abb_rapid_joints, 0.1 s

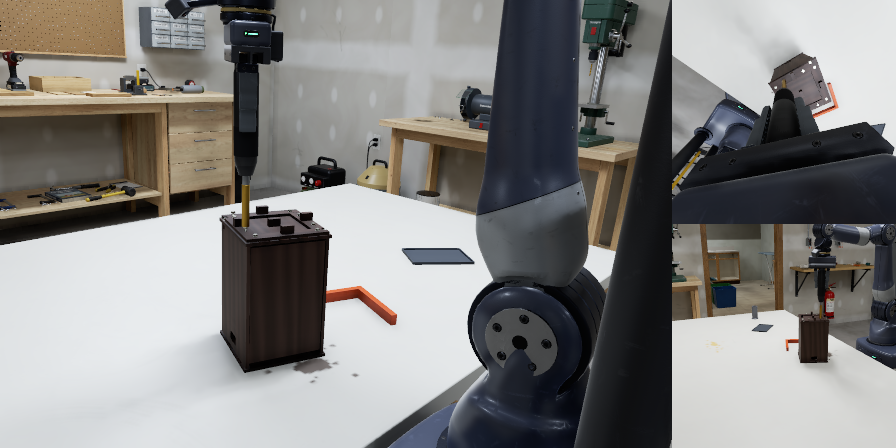R joints -8 15 67 0 98 -50, 461 54 352, 0 -1 -100, 85 -53 0, 33. Torso joints 405. Base. Camera -120 509 436, 64 -71 -29, -73 -68 6
MoveAbsJ [-7.7,15.2,66.9,-0.3,97.8,-50.5], vmax, fine, tool0;
g_MoveTo 33.2;
Set_torso [405.0];
Set_base [0.0,0.0,0.0];

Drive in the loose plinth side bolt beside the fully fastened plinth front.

MoveAbsJ [-7.9,15.2,66.9,-0.3,97.8,-50.3], vmax, fine, tool0;
g_MoveTo 0.0;
Set_base [0.1,0.2,0.0];
